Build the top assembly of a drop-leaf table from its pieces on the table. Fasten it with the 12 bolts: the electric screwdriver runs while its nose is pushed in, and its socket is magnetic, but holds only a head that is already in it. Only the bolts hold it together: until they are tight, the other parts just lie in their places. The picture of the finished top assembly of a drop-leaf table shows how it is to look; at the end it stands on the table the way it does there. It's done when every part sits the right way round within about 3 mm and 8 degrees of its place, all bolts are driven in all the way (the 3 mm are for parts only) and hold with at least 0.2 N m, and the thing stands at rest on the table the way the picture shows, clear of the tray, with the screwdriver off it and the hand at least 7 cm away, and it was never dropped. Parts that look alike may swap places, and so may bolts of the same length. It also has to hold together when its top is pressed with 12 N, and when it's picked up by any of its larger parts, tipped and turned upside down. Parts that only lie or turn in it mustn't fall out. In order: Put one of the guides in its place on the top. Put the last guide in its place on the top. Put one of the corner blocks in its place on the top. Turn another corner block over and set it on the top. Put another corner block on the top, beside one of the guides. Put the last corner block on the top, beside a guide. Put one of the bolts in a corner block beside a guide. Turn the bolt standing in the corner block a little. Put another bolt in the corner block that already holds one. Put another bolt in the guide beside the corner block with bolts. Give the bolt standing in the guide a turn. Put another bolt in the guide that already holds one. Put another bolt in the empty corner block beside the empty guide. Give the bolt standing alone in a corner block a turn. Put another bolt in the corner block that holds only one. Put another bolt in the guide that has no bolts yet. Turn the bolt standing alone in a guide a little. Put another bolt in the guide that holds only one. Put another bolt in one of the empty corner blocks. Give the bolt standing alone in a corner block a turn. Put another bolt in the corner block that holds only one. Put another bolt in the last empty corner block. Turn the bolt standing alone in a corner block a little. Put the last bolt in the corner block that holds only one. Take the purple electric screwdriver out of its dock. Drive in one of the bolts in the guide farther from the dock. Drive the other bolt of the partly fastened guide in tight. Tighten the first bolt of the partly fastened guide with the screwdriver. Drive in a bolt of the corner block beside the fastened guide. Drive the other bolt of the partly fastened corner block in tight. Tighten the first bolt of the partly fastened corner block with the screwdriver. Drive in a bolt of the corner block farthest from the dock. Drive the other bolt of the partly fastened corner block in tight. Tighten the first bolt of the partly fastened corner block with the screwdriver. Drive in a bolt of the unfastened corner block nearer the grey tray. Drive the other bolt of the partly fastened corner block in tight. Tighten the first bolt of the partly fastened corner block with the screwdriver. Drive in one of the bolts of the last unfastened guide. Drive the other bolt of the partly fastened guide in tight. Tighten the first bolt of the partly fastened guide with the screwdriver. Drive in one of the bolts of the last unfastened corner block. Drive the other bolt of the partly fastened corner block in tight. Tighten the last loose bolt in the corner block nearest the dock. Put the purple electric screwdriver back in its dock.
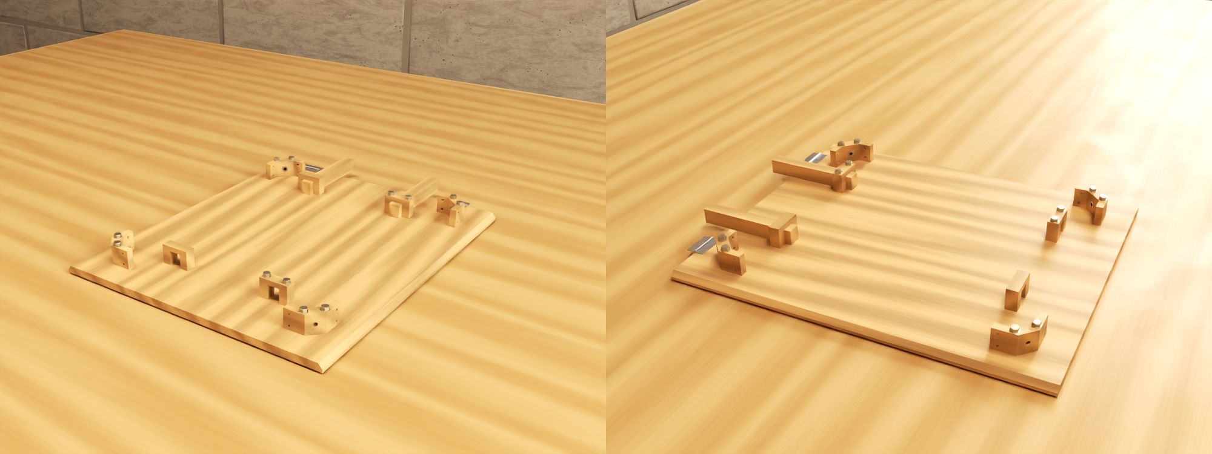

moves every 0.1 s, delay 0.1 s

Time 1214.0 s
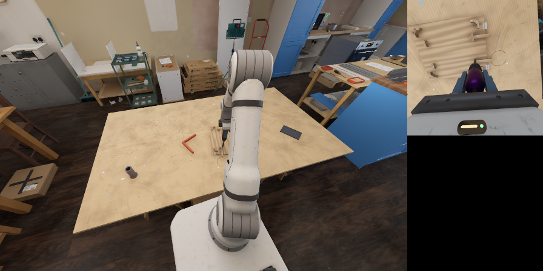C547 R536663404503600500499500400035e529535342 E481548

hold
R501498500
R501498499
R501498498
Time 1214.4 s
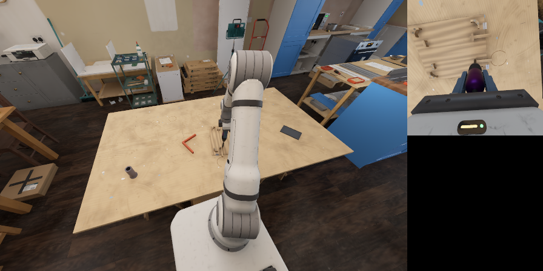C547 R536664404503600500499500400035e529536342 E481548

hold
R500498498
R499498499
R498498500
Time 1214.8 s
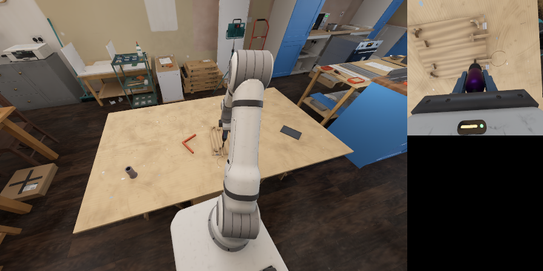C547 R536664404503600500499500400035e529535342 E481548

hold
R499498501
R501498501
R502498501
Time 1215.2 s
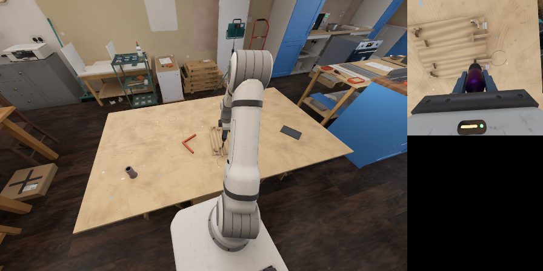C547 R536664404504600500499500400035e529536342 E481548

R502498500
R502498499
R501498498
R500498498
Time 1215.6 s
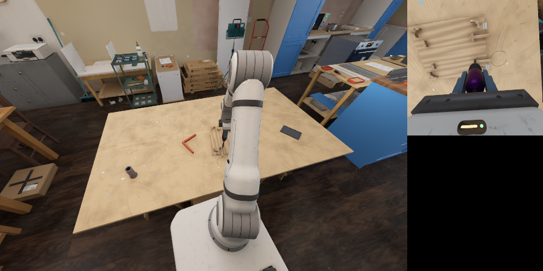C547 R536664404503600500499500400035e530536342 E481548

R498498498
hold
R498498500
R498498501
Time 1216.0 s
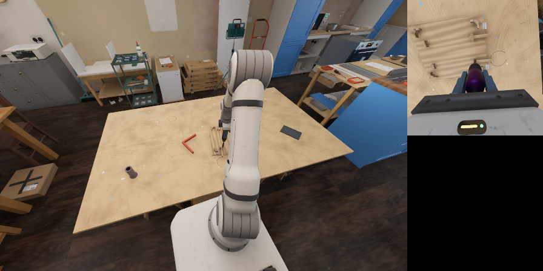C547 R536664404504600500499501400035e529535342 E481548

R499498502
R501498502
R502498500
hold
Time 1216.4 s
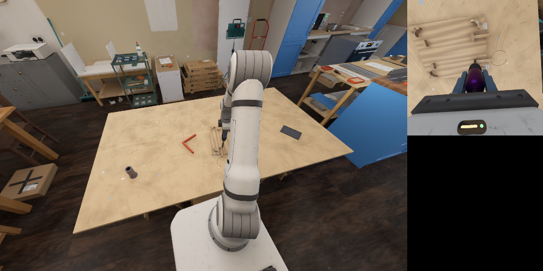C547 R536664404503600500499500400035e529536342 E481548

R501499499
R500499499
R500500499
R500501499
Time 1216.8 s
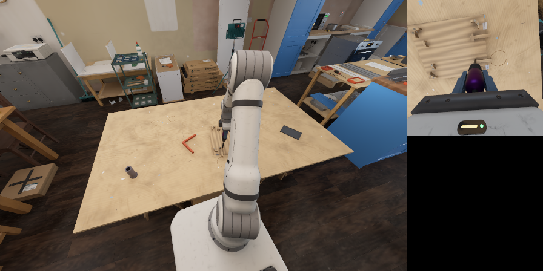C547 R536664404503600500499500400035e529536342 E481548

R500502500
hold
hold
R500502500
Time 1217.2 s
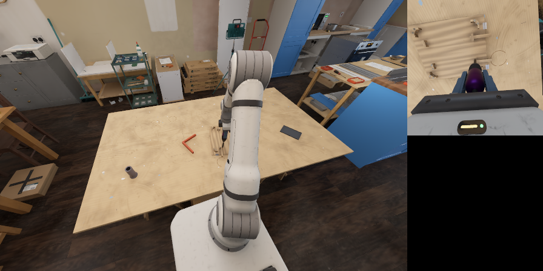C547 R536664404503600500499500400035e529536343 E481548

hold
R500503500
hold
hold
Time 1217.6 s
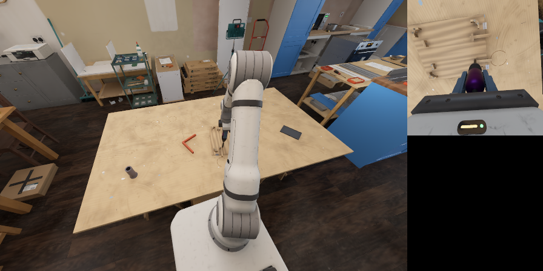C547 R536664404503600500499500400035e529536343 E481548

hold
hold
hold
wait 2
R501503500
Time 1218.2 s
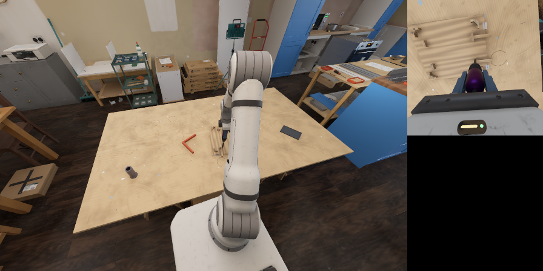C547 R536664404503600500499500400035e529536343 E481548

hold
R500504500
R500504500
hold
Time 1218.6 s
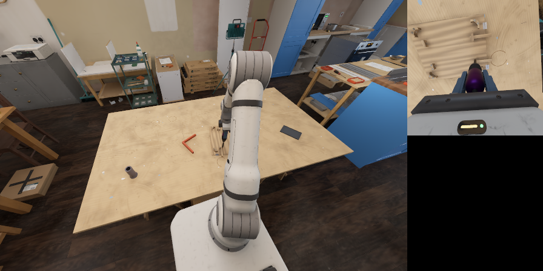C547 R536664404503600500499500400035e529536343 E481548

hold
hold
hold
hold
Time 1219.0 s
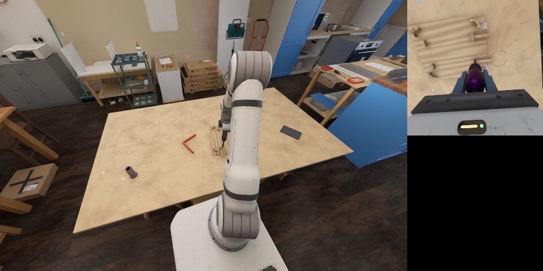C547 R536665404503600500499500400035e529536343 E481548

hold
hold
R501504500
hold
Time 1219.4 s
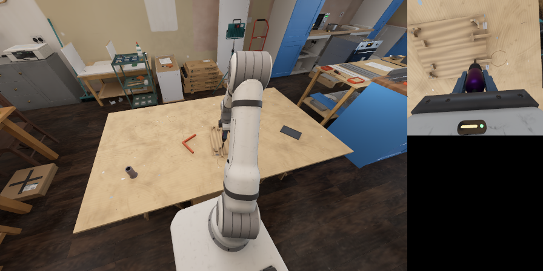C547 R536665404503600500499500400035e529536343 E481548

hold
R500503499
hold
hold
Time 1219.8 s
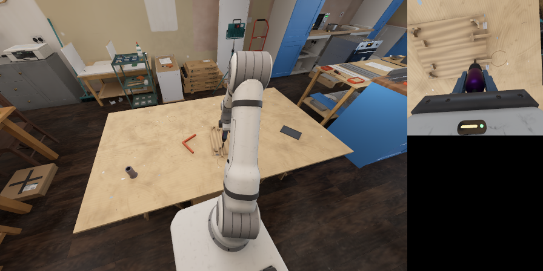C547 R536665404503600500499500400035e529536343 E481548

R500504500
hold
hold
hold
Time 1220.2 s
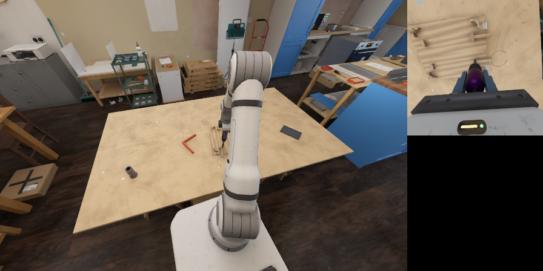C547 R536665404503600500499500400035e529536343 E481548

hold
hold
hold
R501504500
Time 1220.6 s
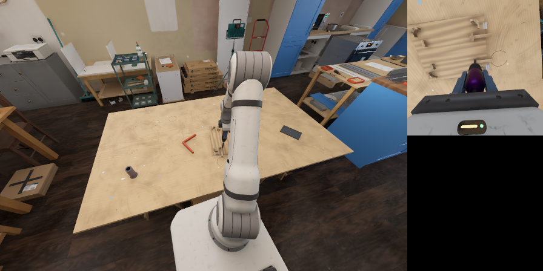C547 R536665404503600500499500400035e529536343 E481548

hold
hold
hold
hold
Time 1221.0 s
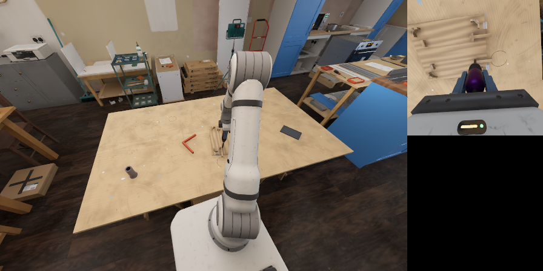C547 R536665404503600500499500400035e530537343 E481548

R500504500
hold
hold
hold
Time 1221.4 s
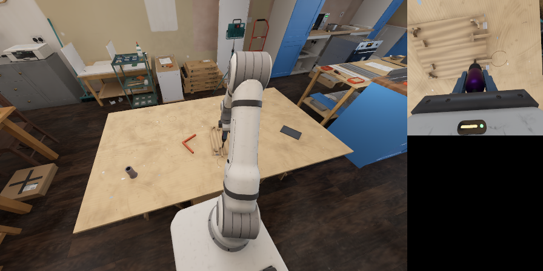C547 R536665404503600500499500400035e529537343 E481548

hold
hold
hold
hold
hold
hold
hold
hold
R500504500
hold
R500505500
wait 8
R500503500
R500501500
R500500500
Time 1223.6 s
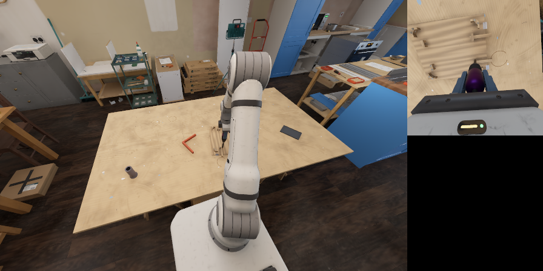C547 R536665404503600500499500400035e529537344 E481548

R500499500
hold
hold
hold
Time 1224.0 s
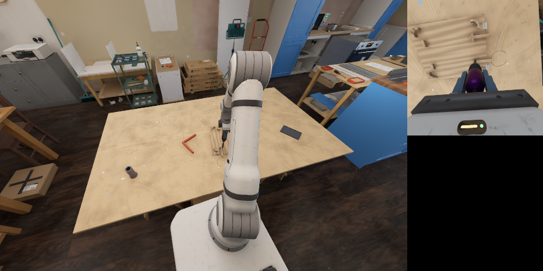C547 R536665404503600500499500400035e529536343 E481548

hold
hold
R500501500
R499500501499500499500
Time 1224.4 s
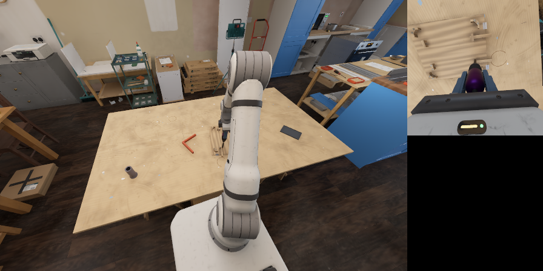C547 R536665404503600500499500400035e529536343 E481548

R498500503497500498500
R496500506495500497500
R495501508493500496500
R494501509492500496500
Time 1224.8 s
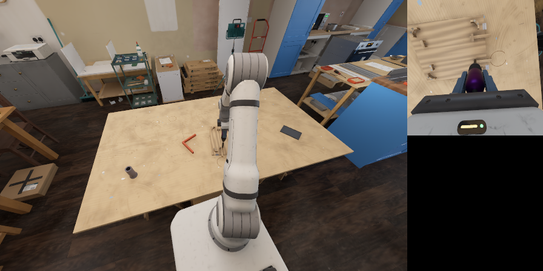C547 R535665406507600494499495400035e528538345 E481548

R494502510492500496500
R494502510493500496500
R494502510493500496500
R493503510493500496500
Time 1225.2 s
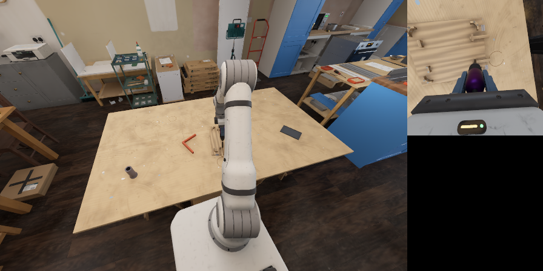C547 R533665410514597482498482402035e525544351 E481548

R493503510493500496500
R494503509493500496500
R494503508494500496500
R496502506495500497500
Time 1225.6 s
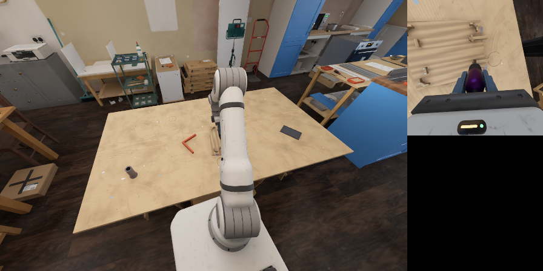C547 R530666413520594472497472404035e521552357 E481548

R497500504497500499500
R498498503499500500500
R498496502499500500500
R499493500
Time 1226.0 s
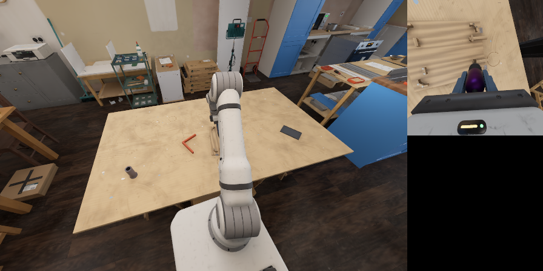C547 R529666415523592467496467406035e520556360 E481548

R500490499
R500488498502500501500
R500488495503500502500
R501489491507500504500
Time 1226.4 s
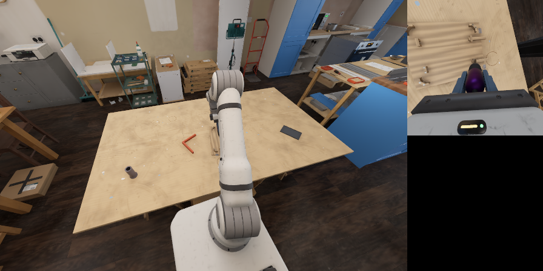C547 R529663415522592468496468405035e520554359 E481548

R501491487511500506500
R500492484513501508500
R500493483514501509500
R500494485514500509500
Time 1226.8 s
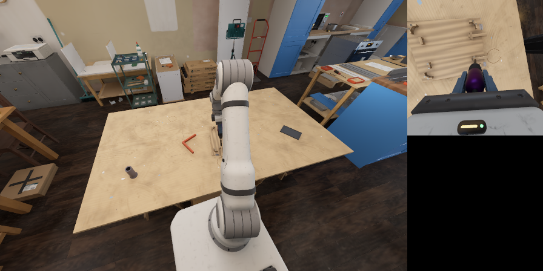C547 R529660410515597480498480402035e522544351 E481548

R500495486512500508500
R500497489509500505500
R500501493506500503500
hold
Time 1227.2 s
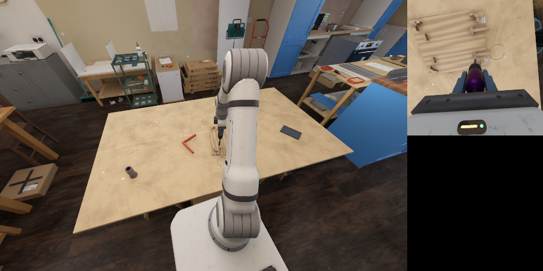C547 R529659405504600499499499400035e525534341 E481548

R500500499
hold
hold
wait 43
R503502499
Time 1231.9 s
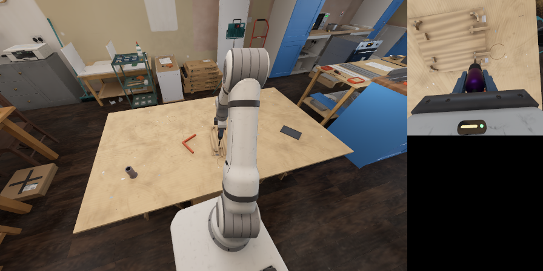C547 R529660404504600500499500400035e526534340 E481548

R505505499
R506505499
R505504499
R503502499
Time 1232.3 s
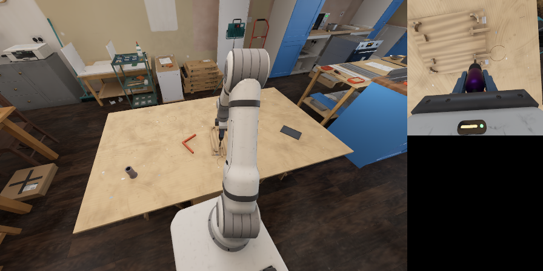C547 R530661404503600500499500400035e526534340 E481548

R501502500
R500501500
R500501500
R500500500
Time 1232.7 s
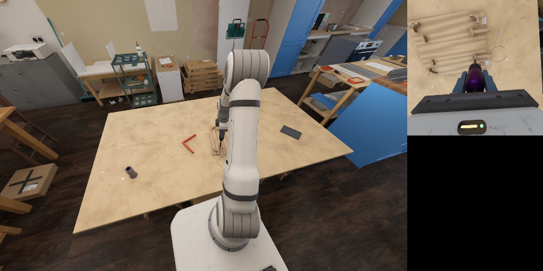C547 R531663404504600500499500400035e527535341 E481548

R500501500
R500501500
R500501500
R500501500
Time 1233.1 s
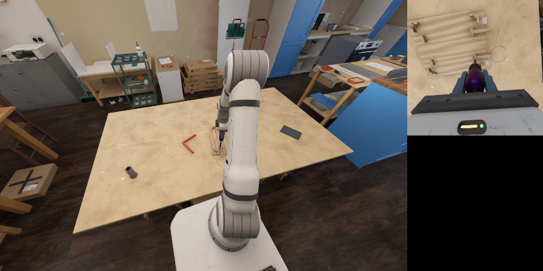C547 R531664404504600500499500400035e527535342 E481548

R500502500
R500503500
hold
R500503500
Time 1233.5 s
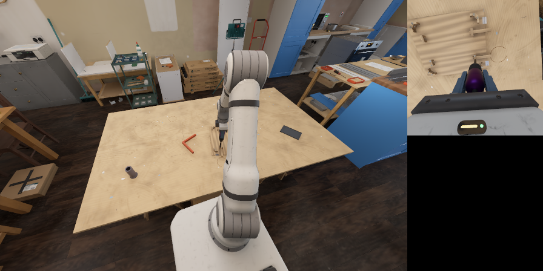C547 R531664404504600500499500400035e527536343 E481548

hold
hold
hold
hold
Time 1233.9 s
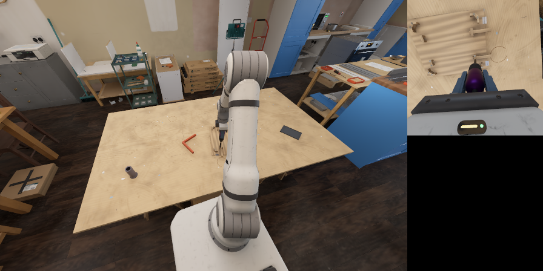C547 R531664404504600500499500400035e527536343 E481548

R501502500
hold
hold
R500502500
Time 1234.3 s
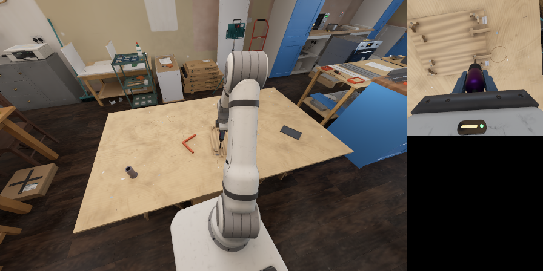C547 R531664404503600500499500400035e527536343 E481548

hold
hold
hold
hold
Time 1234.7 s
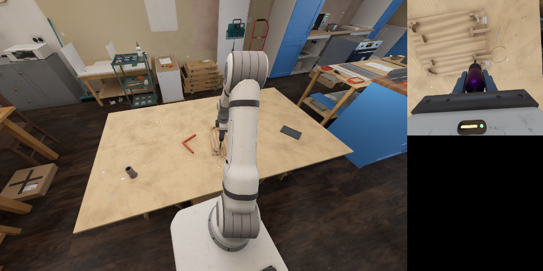C547 R531664404503600500499500400035e527536343 E481548

hold
R500503499
R500504499
R500505499
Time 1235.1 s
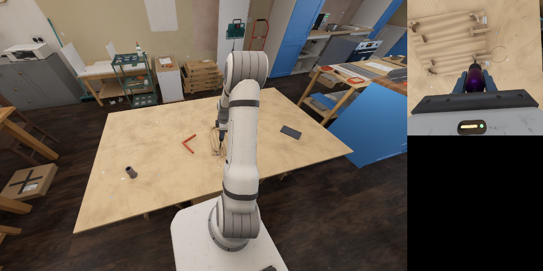C547 R531665404503600500499500400035e527536343 E481548

R500505500
hold
hold
hold
